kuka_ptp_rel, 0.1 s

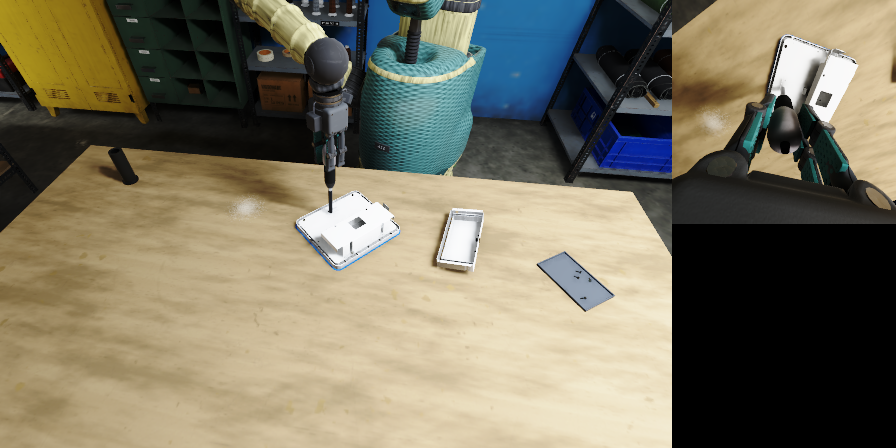R joints 142 21 66 99 -44 -82 -95, 616 58 211, 1 1 -100, 33 94 2, 32. Torso joints 302. Base. Camera 1209 475 750, -57 -38 -73, -55 83 -1

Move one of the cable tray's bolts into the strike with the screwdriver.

GRIP(0.2)
